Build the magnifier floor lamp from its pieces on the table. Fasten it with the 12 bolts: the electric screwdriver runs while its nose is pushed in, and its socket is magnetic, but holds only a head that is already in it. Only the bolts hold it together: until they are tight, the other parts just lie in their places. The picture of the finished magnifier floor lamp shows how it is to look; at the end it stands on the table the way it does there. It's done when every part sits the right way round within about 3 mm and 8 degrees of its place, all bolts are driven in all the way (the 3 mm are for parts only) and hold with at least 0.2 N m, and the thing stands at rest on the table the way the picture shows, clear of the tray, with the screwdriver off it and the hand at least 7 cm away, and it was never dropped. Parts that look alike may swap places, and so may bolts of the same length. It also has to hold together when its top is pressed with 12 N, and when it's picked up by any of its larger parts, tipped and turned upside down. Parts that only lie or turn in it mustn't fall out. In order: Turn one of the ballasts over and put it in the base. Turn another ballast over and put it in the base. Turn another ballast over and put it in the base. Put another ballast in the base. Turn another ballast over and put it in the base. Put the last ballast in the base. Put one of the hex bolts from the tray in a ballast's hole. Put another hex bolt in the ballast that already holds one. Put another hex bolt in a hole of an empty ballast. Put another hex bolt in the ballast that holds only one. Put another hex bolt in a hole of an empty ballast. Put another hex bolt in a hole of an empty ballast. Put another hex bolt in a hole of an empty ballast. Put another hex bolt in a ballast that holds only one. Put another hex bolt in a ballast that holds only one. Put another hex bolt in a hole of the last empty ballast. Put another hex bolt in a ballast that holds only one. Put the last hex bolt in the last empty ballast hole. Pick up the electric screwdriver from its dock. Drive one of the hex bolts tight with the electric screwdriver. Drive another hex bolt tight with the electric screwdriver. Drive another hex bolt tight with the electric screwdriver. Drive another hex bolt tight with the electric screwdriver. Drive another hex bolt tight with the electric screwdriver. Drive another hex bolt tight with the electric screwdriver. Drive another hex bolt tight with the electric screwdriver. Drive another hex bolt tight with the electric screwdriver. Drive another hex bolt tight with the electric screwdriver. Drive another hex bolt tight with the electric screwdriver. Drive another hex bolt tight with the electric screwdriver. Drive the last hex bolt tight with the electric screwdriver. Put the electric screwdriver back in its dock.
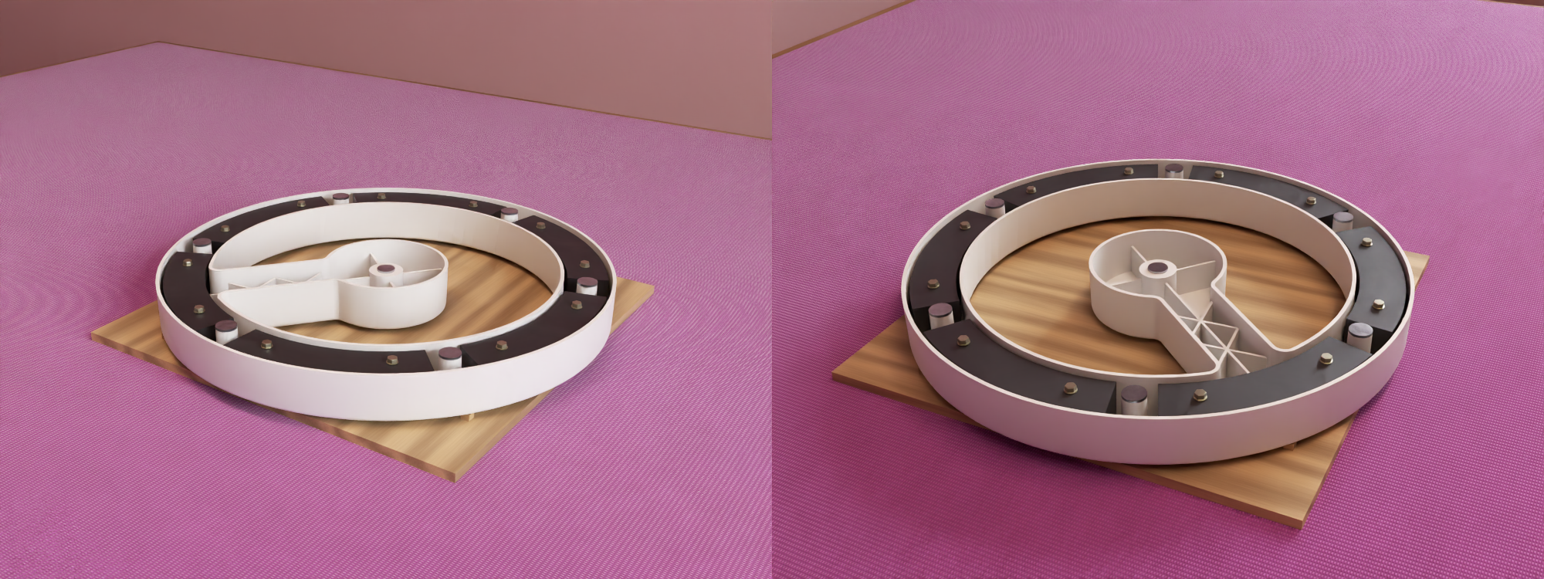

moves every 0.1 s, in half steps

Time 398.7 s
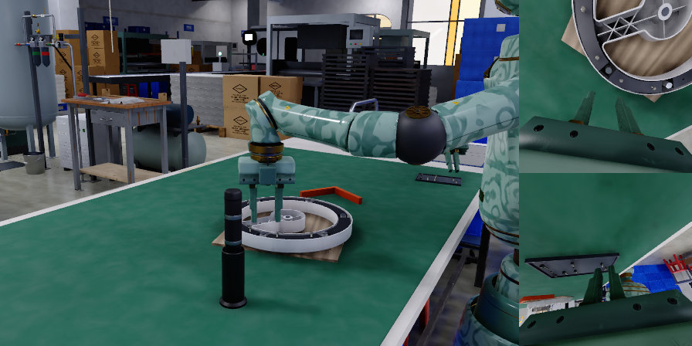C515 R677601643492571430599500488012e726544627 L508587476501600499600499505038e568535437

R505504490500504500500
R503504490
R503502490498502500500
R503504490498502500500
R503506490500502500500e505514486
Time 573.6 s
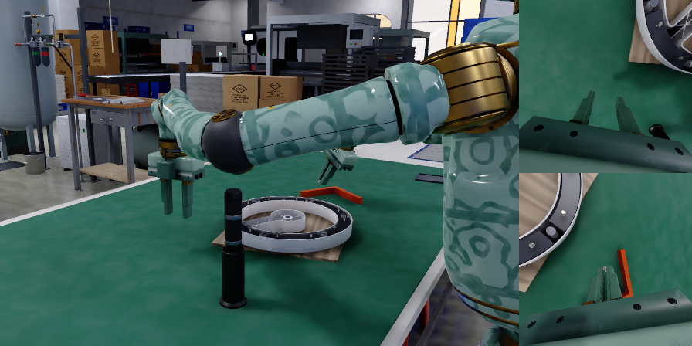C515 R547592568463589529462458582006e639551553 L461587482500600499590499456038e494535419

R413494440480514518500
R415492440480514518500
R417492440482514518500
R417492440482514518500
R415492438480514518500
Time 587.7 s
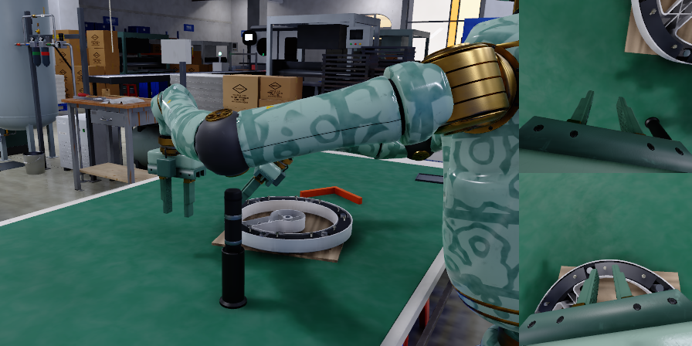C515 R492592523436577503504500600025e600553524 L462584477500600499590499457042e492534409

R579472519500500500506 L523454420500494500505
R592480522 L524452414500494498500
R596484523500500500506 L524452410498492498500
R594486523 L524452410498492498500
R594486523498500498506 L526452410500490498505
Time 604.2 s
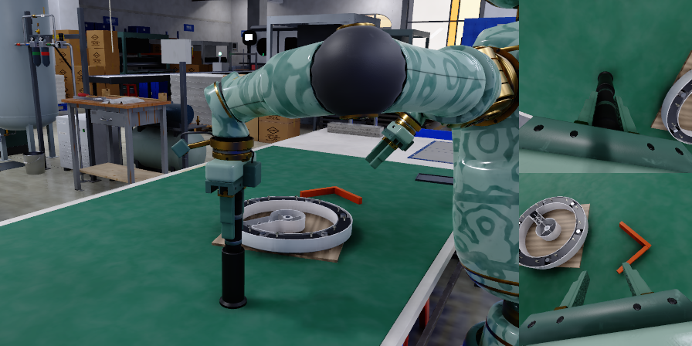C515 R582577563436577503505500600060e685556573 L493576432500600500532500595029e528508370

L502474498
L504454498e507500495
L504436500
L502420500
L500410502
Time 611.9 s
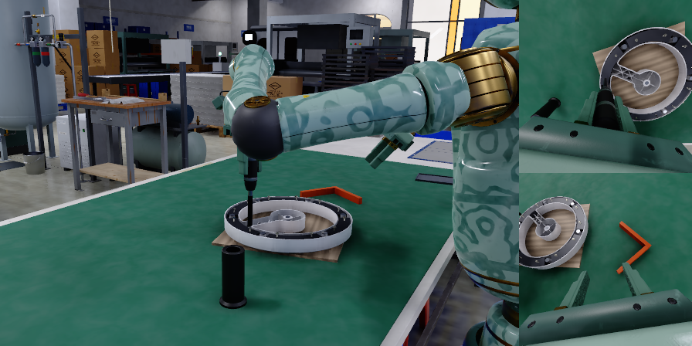C515 R582577563436577503505500600060e685556573 L499565490500600500574500567029e505531421

L502502500
L502502500
L502502498
L502502498
hold
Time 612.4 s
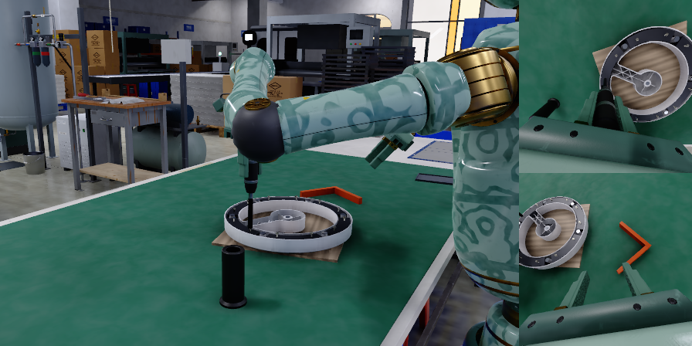C515 R582577563436577503505500600060e685556573 L499566490499600500574500567029e505531421

L500504500
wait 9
L500504500
hold
hold
hold
L502506500
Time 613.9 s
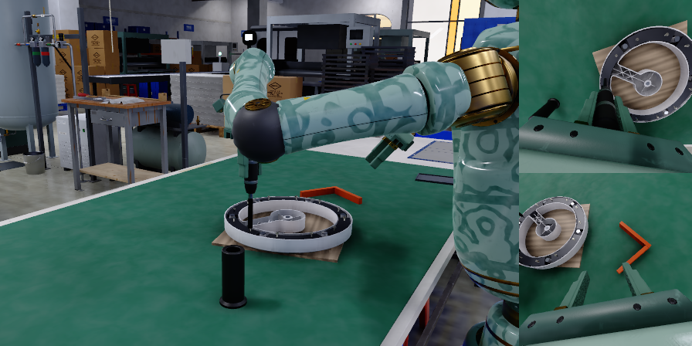C515 R582577563436577503505500600060e685556573 L499566490500600500574500567029e505531421

hold
hold
hold
hold
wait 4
L500504498
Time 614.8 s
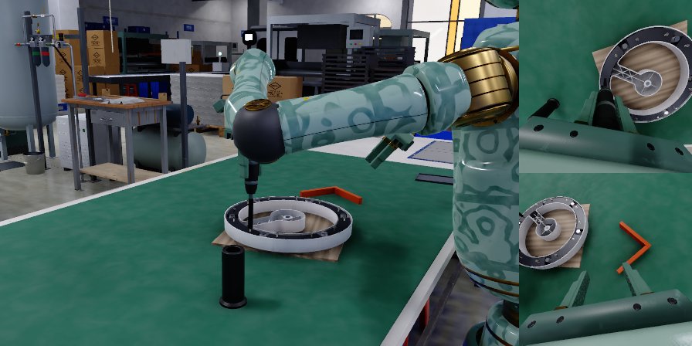C515 R582577563436577503505500600060e685556573 L499567491499600500574500567029e505532421

hold
L498504498
hold
hold
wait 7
L500506498
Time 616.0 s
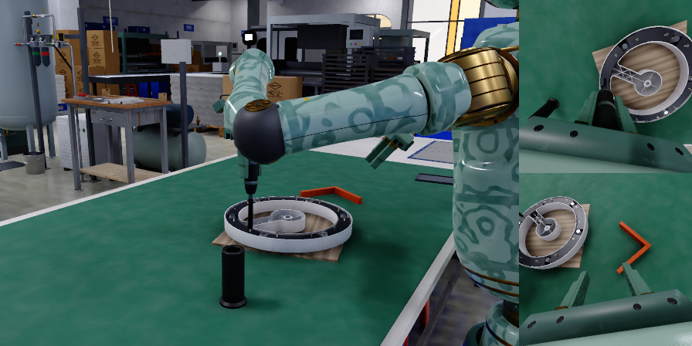C515 R582577563436577503505500600060e685556573 L499567490500600501574500567029e505532421

hold
L500506498
hold
hold
hold
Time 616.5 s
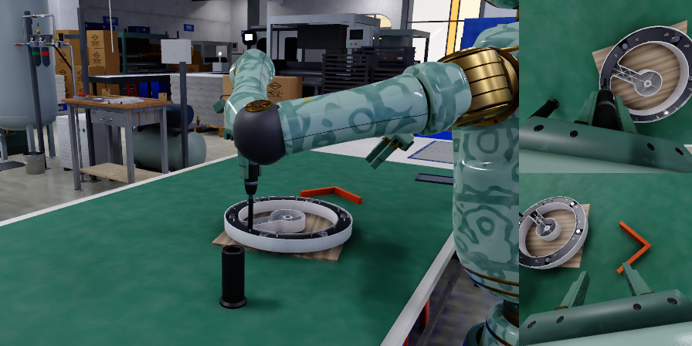C515 R582577563436577503505500600060e685556573 L499567490500600501574500567029e505532420

hold
hold
hold
hold
hold
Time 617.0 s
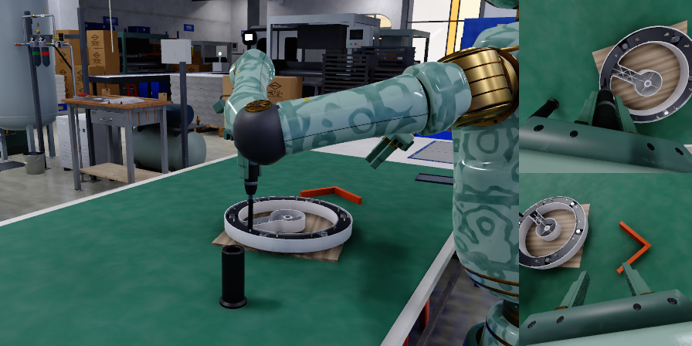C515 R582577563436577503505500600060e685556573 L499567490500600501574500567029e505532420

hold
L500506500
hold
hold
L500504500
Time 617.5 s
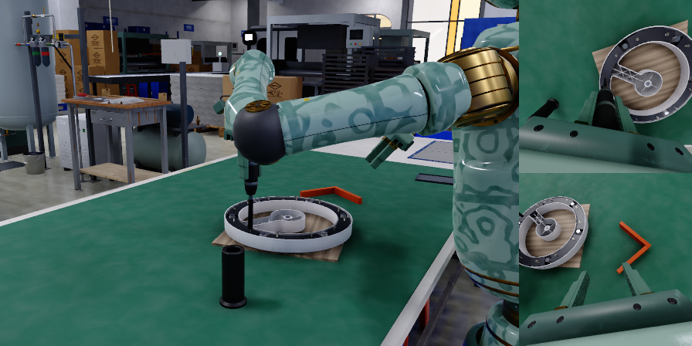C515 R582577563436577503505500600060e685556573 L499567490500600501574500567029e505532421

hold
L500506500
hold
L500504500
hold
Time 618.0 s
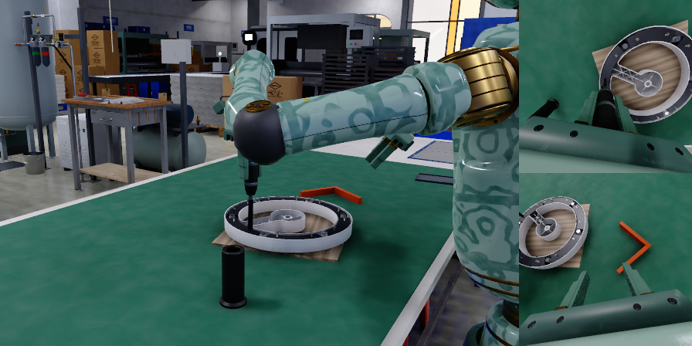C515 R582577563436577503505500600060e685556573 L499567491500600500574500567029e505532421

hold
hold
hold
hold
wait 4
L500506500
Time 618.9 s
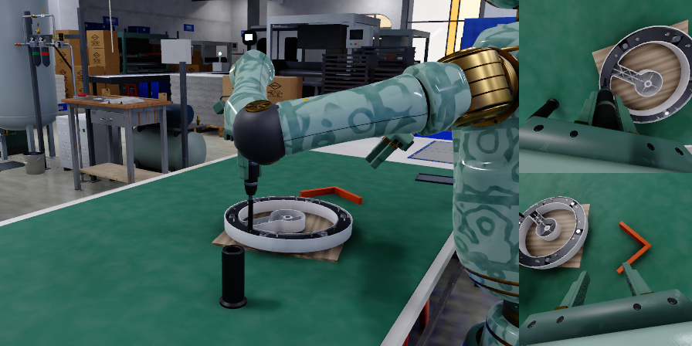C515 R582577563436577503505500600060e685556573 L499567491500600500574500567029e505532421

hold
hold
L500506500
hold
L500506498
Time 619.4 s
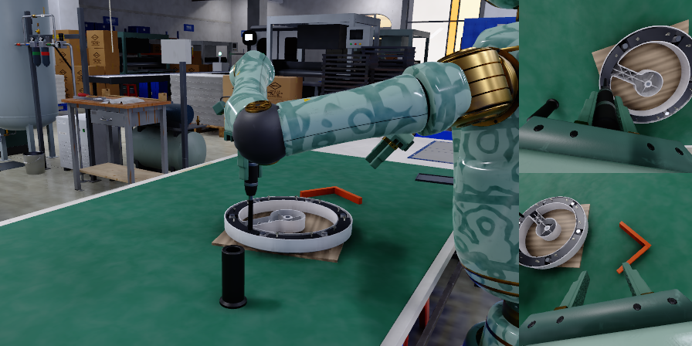C515 R582577563436577503505500600060e685556573 L499568491500600500574500567029e505532421

hold
hold
L500506500
hold
hold
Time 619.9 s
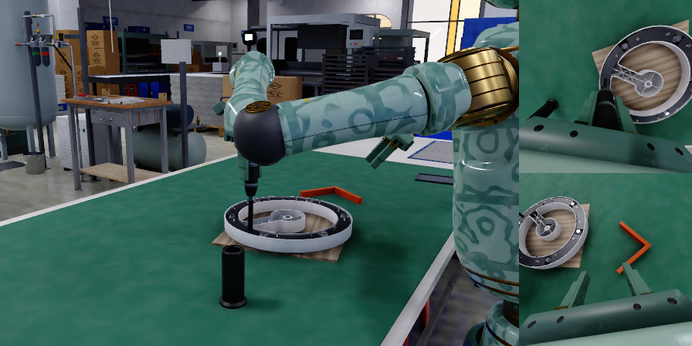C515 R582577563436577503505500600060e685556573 L499568491500600500574500567029e505532421

L500508498
L502508500
hold
hold
hold
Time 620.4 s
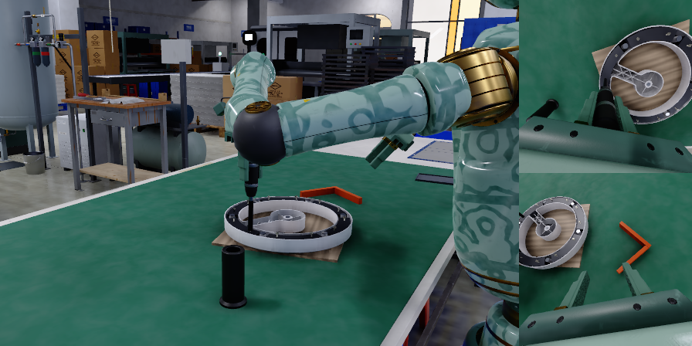C515 R582577563436577503505500600060e685556573 L499568491499600500574500567029e505532421

hold
hold
hold
hold
L500508500
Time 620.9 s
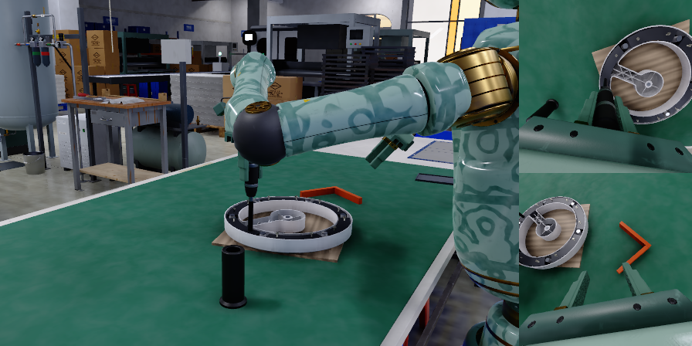C515 R582577563436577503505500600060e685556573 L499568491499600500574500567029e505532421

hold
hold
hold
hold
L500508500
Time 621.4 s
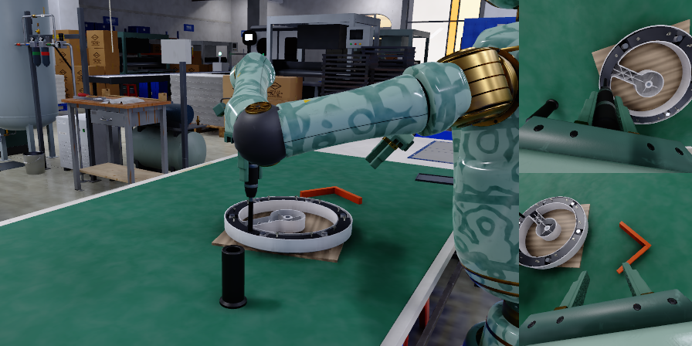C515 R582577563436577503505500600060e685556573 L499569491499600500574500567029e505533421

L500498500
hold
hold
hold
hold
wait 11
